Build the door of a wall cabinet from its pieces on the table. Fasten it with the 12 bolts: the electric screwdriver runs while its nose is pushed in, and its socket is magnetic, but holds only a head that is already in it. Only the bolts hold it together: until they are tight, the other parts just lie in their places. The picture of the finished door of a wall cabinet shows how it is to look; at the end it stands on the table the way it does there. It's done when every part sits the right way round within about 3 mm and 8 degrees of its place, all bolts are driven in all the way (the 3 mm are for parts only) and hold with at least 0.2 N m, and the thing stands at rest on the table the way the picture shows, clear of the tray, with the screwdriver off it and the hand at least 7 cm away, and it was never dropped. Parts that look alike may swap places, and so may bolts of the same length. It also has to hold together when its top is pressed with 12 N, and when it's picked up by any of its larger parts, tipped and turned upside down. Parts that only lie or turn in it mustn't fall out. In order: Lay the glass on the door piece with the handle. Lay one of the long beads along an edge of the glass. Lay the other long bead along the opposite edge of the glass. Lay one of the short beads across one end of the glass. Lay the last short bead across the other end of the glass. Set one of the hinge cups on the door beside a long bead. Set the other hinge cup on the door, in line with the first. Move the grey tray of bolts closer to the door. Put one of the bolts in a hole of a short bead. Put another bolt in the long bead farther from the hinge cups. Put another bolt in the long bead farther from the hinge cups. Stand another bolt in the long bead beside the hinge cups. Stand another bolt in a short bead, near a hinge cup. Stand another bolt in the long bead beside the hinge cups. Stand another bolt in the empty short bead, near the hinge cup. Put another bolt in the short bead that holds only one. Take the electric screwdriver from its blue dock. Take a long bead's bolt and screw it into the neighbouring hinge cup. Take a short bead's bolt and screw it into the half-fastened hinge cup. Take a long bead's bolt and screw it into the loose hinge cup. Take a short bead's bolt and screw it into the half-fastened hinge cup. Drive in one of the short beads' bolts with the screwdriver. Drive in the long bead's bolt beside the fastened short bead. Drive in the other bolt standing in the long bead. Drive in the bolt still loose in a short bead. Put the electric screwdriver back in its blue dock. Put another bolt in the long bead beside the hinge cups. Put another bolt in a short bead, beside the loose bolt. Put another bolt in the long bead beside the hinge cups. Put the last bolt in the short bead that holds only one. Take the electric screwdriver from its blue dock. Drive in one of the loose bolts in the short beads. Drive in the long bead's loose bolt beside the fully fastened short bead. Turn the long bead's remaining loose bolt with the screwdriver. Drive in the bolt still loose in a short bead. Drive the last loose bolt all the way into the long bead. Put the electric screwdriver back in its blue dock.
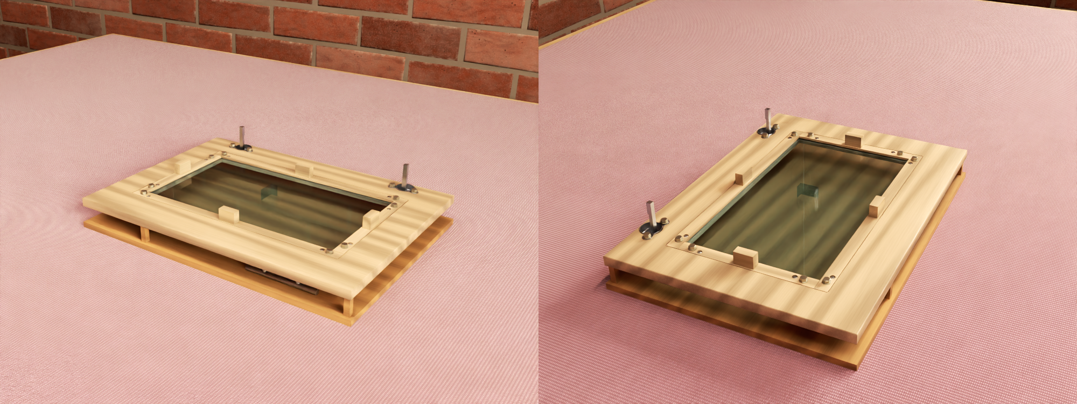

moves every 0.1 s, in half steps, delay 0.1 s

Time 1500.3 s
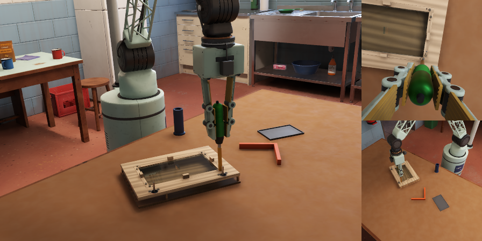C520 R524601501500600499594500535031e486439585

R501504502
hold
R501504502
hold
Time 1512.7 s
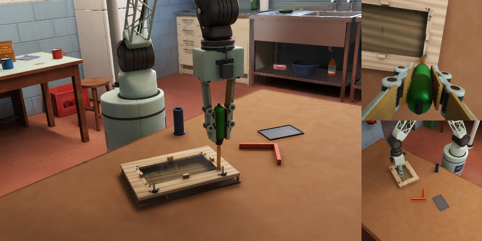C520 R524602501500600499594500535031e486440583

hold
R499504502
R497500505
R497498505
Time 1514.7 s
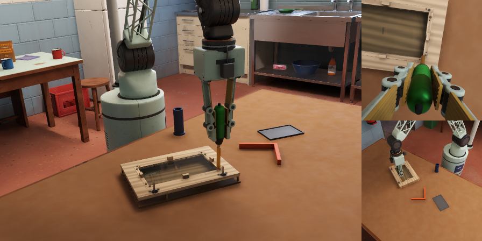C520 R524602501500600500594500535031e486440584

hold
R500506500
hold
hold
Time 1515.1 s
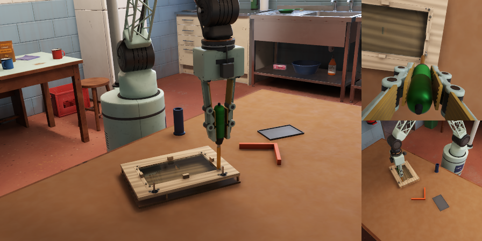C520 R524602501500600500594500535031e486440583

hold
hold
R499506502
hold
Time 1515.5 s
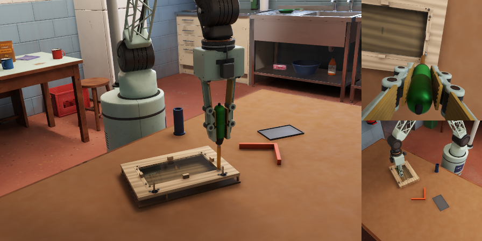C520 R524602501500600500594500535031e486440583

hold
hold
hold
hold
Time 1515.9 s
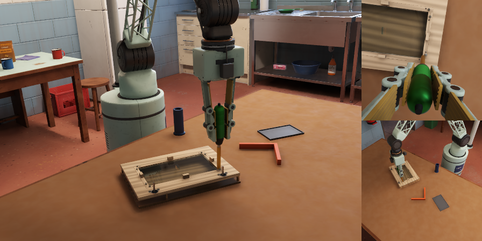C520 R524602501500600499594500535031e486440584

hold
hold
hold
hold
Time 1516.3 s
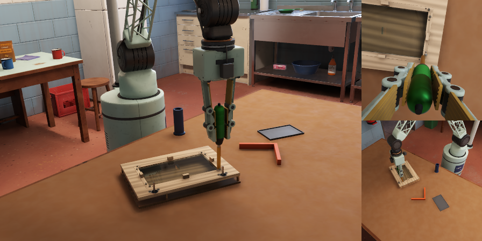C520 R524602501500600499594500535031e486440584

hold
hold
hold
hold
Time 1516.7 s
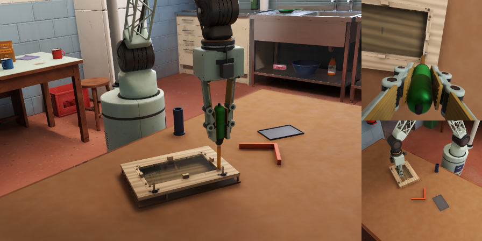C520 R524602501500600499594500535031e486440584

hold
hold
hold
hold
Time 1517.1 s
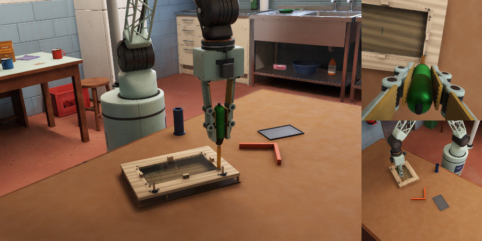C520 R524602501500600499594500535031e486440584

hold
hold
hold
hold
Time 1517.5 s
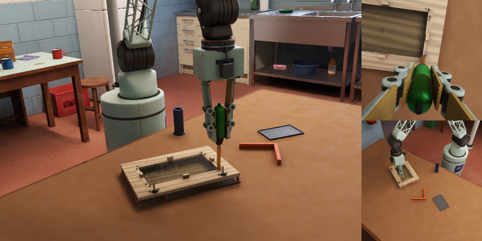C520 R524602501500600499594500535031e486440584

hold
hold
hold
R498500501
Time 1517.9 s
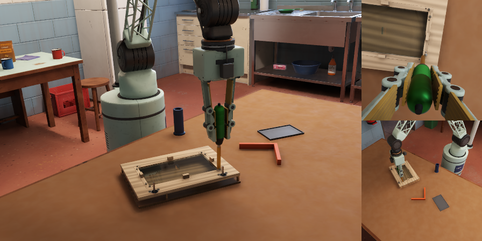C520 R524602501500600499594500535031e486440584

R498492501
R498492501
hold
hold
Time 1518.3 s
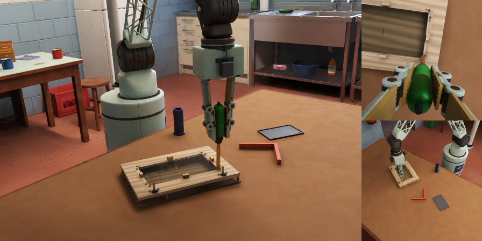C520 R523601501500600500594500535031e486439584

R502496499
hold
R499498498
R499498498
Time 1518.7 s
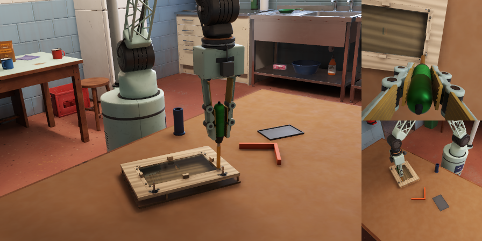C520 R524601501500600500594500535031e486439584

R498496501
hold
R501496502
hold
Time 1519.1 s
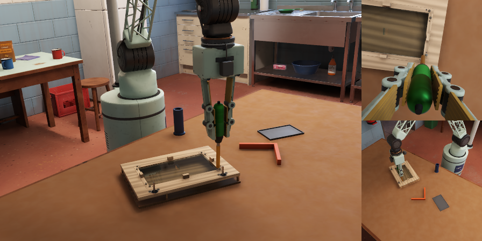C520 R523601501500600500594500535031e486439584

hold
R500498500
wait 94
R500496500
R500492500
R500486500
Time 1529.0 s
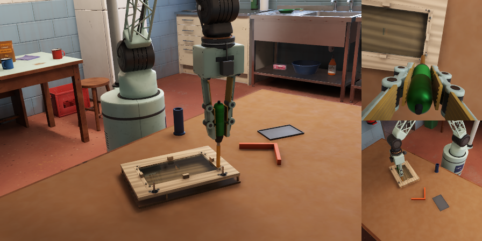C520 R524600502500600500594500535031e486439585

R502480499
R508478500496500499500
R519482501493500498500
R523488502491500498500
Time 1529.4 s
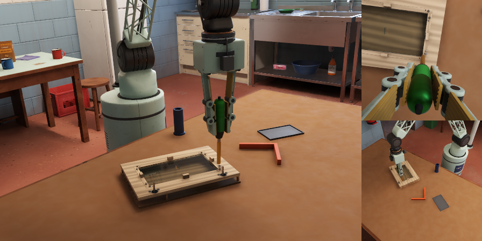C520 R524597501500600499594500535031e485438587

R521492500493498498500
R513494500
hold
R500500500499500498500
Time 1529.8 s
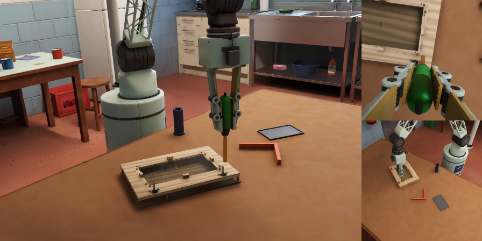C520 R529595501501600494593501536031e486436590

hold
hold
hold
hold
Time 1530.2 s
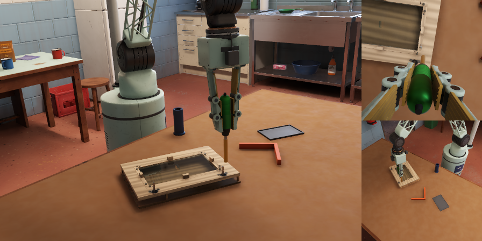C520 R528595501502600493593500536031e486436590

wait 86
R501496504498500501500
R502492506497500503500
R506490515492500507500
R509492522484500511500
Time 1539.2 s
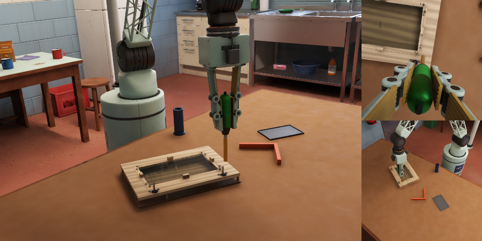C520 R529594503500600491593503536031e486435593

R511496532479500514500
R512498534478500517500
R511502530482500516500
R507504525485500513500
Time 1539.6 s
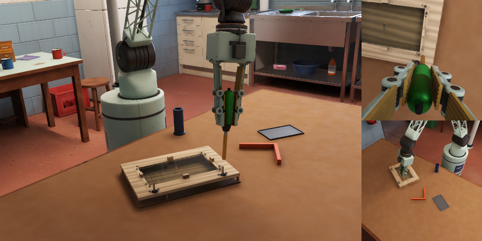C520 R531594509490596475592519534031e492432602

R505506517490500509500
R502506508
R501506502
hold
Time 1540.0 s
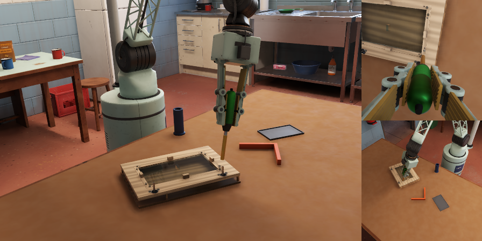C520 R531596511485595471591524533031e495432603

hold
hold
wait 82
R498498501
R497502503
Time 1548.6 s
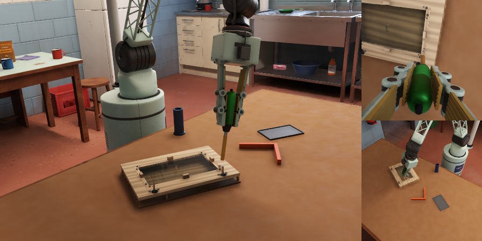C520 R531596511486595471591524533031e494432603

R494506508
R493510510
R493510510
R496510509
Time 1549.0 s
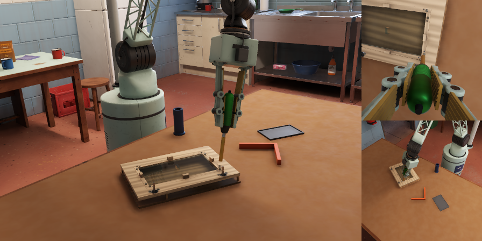C520 R530598513486595471591524533031e494432603

R499508504
R501506502
R500504500
R499504498
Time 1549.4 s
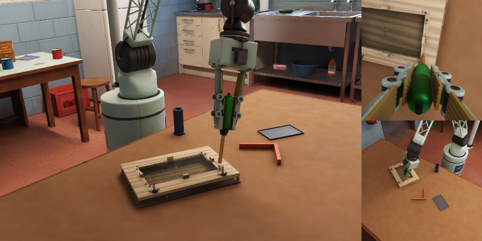C520 R530600514486595471591524533031e495432603

R499504498
R499504498
hold
R500500500
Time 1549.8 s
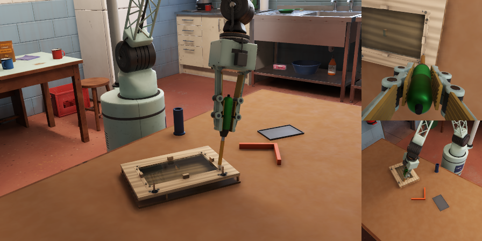C520 R530601513486595471591524533031e495433602

hold
hold
hold
hold
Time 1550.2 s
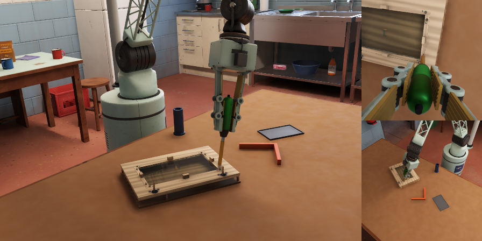C520 R530601513486595471591524533031e495433602

hold
hold
R500500500
hold
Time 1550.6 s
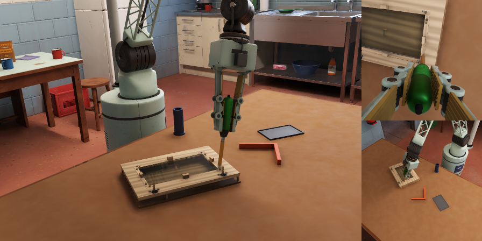C520 R530601513486595471591524533031e495433602

R500502500
R501502502
hold
R502500501
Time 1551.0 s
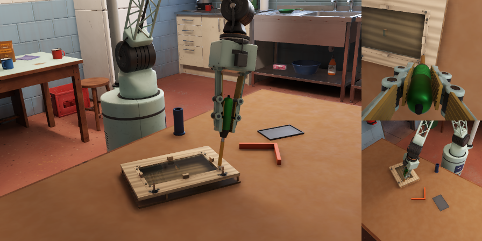C520 R530601513485594471591524533031e496433602

hold
R500500500
R498498499
R497498497
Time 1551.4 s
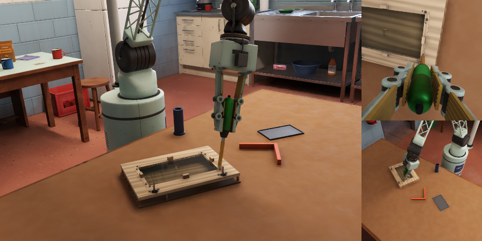C520 R530601513485595471591524533031e496433602

R497498497
hold
hold
hold
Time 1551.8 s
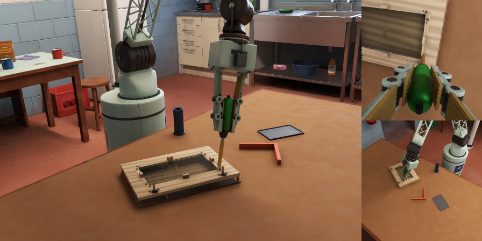C520 R529601513486595471591524533031e495433601

hold
hold
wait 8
R497498497503500497500
R491496492507500494500
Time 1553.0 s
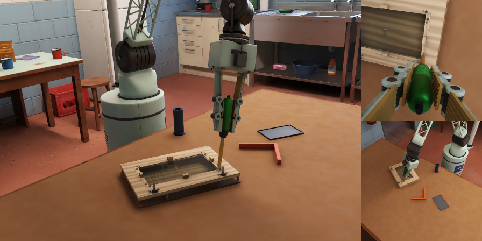C520 R529601513486595471591524533031e495433601

R486496487512500490500
R485496484514500490500
R484498482514500490500
R484498482514500490500
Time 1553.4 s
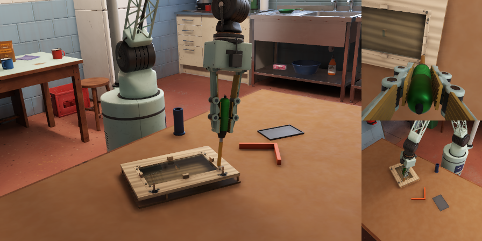C520 R527601511491597478592516535031e491433599

R484500482514500490500
R486500481514500490500
R489500484512500492500
R491500490508500493500
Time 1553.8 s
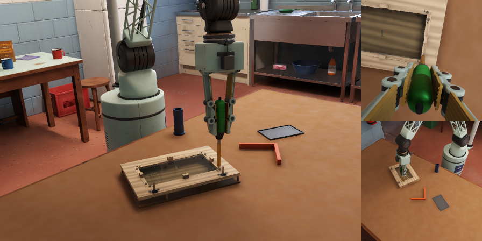C520 R524600507499599489593504536031e486434593

hold
hold
R500500500
hold
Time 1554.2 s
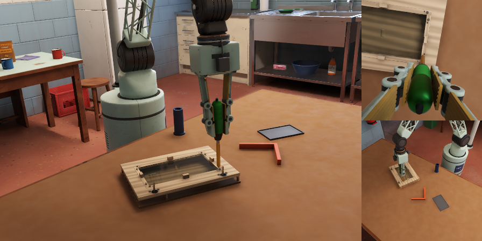C520 R523600506503600493593500536031e484435590

hold
hold
hold
hold
hold
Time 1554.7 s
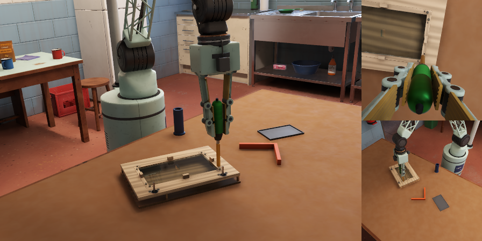C520 R523600505503600493593500536031e484435590

hold
hold
hold
hold
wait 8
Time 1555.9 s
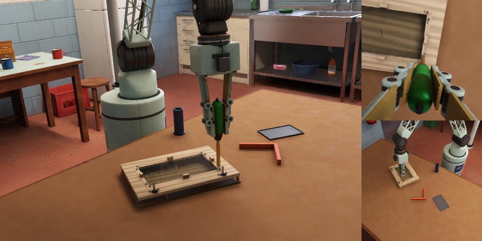C520 R523600505503600493593500536031e484435590

hold
hold
hold
hold
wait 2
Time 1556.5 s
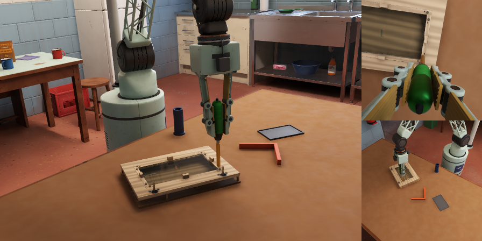C520 R523600505503600493593500536031e484435590

hold
hold
hold
hold
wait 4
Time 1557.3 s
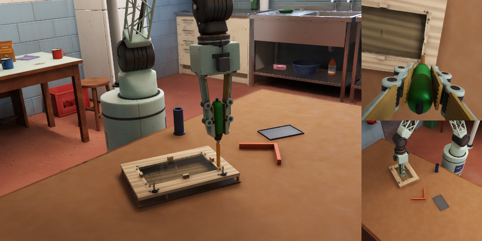C520 R523600505503600493593500536031e484435590

hold
hold
hold
hold
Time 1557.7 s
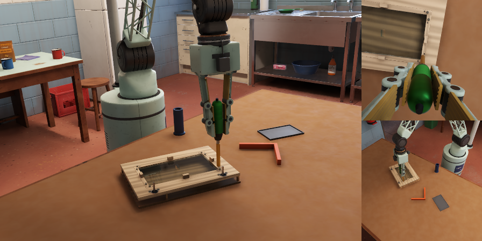C520 R523600505503600493593500536031e484435590

hold
hold
hold
hold
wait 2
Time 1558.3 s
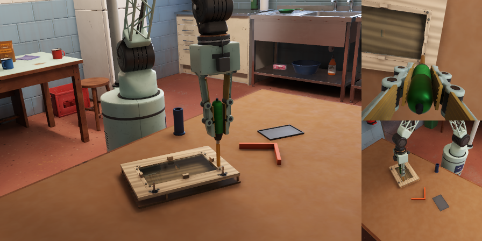C520 R523600505503600493593500536031e484435590

hold
hold
hold
hold
hold
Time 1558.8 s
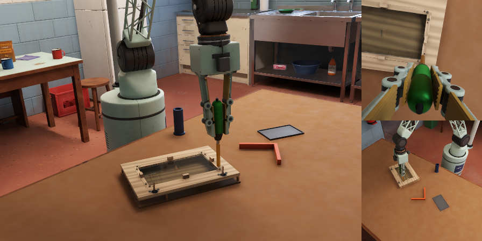C520 R523600505503600493593500536031e484435590

hold
hold
hold
hold
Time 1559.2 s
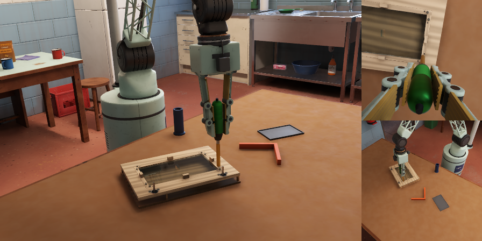C520 R523600505503600493593500536031e484435590

hold
hold
hold
hold
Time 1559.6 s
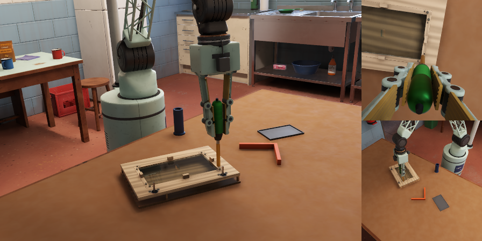C520 R523600505503600493593500536031e484435590

hold
hold
hold
hold
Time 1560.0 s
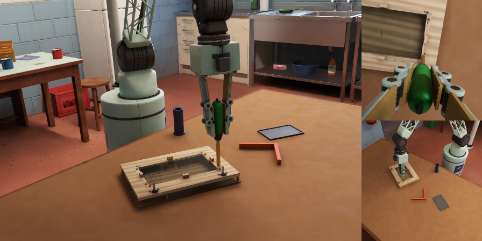C520 R523600505503600493593500536031e484435590

hold
hold
hold
hold
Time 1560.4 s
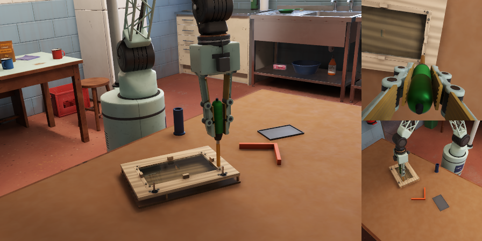C520 R523600505503600493593500536031e484435590

hold
hold
hold
hold
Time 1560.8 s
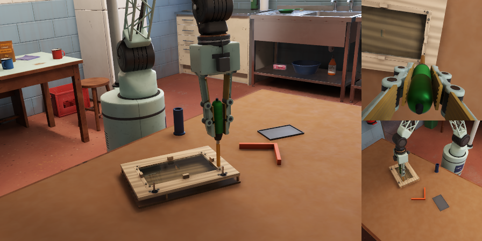C520 R523600505503600493593500536031e484435590

hold
hold
hold
R500502500
hold
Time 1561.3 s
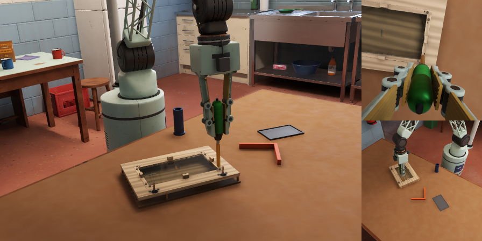C520 R523600505503600493593500536031e484435590

R502504501
R502506501
R500508500
R500510500
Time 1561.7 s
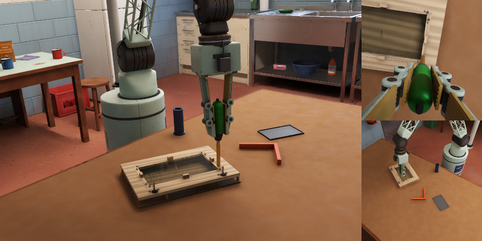C520 R524601506502600493593501536031e484435590

hold
hold
R500506500
hold
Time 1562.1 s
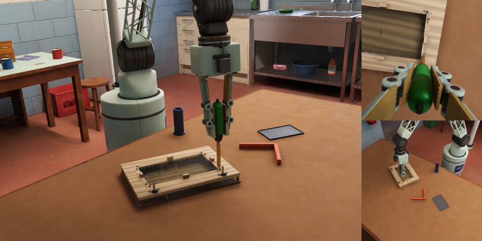C520 R524601505503600493593500536031e484436590

R500508500
hold
R500508500
hold
